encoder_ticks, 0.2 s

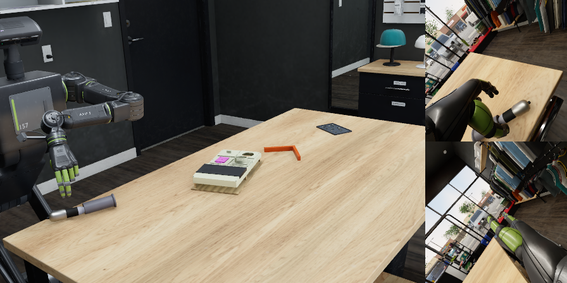R joints 1 16 45 135 56 -61 70, 432 -379 281, 78 62 0, 62 -78 0, 49, tips 69 88 87, 34 146 93, 6 157 97, -23 148 93, -49 124 82. L joints 82 7 -90 113 45 -87 81, 387 -106 107, 2 2 -100, -91 42 -1, 69, tips 15 -4 124, 23 -89 126, 6 -89 125, -10 -40 66, -21 -39 59. Torso joints 340. Base. Camera 1710 -889 731, -62 72 -32, 77 64 -6
2063,2229,2556,3582,2686,1350,2845,49,69,88,87,34,146,93,6,157,97,-23,148,93,-49,124,82,2980,2126,1023,3332,2556,1057,2968,69,15,-4,124,23,-89,126,6,-89,125,-10,-40,66,-21,-39,59,340,0,0,2048

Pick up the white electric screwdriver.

2063,2229,2556,3582,2686,1351,2844,49,68,87,87,34,146,94,5,157,98,-23,148,93,-50,124,83,2979,2124,1022,3330,2554,1057,2969,70,15,-4,124,23,-89,126,6,-89,125,-10,-40,65,-21,-39,59,340,0,0,2048
